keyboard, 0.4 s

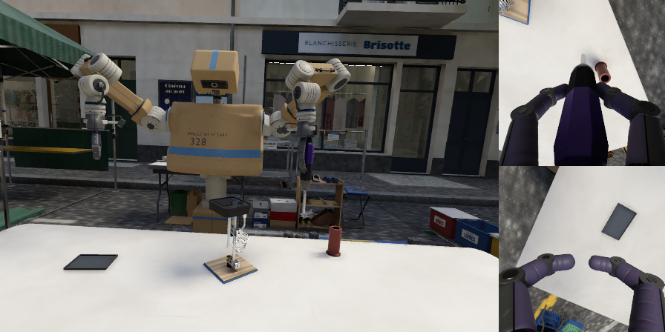R -496 117 823, 0 100 0, 46 0 -89, 14, tips 0 -16 130, 0 15 131. L 188 113 803, 6 100 -5, 53 1 85, 27, tips 0 23 145, 0 -21 146. Base. Camera 409, 1 14 99, 100 -4 0

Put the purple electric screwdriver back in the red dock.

R> d3 r1 L> d3 f1 x15 B -2 100 0.1
